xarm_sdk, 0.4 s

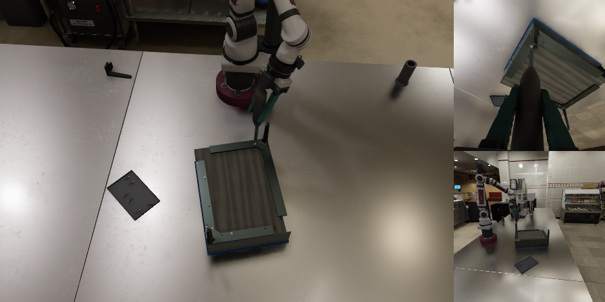R 302 62 247, 27 -32 -91, 76 64 0, 32. Camera 981 36 1108, -54 -5 -84, -8 100 0
arm.set_servo_cartesian([301.7, 62.0, 247.4, 179.8, 24.7, 130.1])
arm.set_gripper_position(344)

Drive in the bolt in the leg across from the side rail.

arm.set_servo_cartesian([299.1, 62.7, 229.7, 179.8, 24.8, 130.1])
arm.set_gripper_position(0)
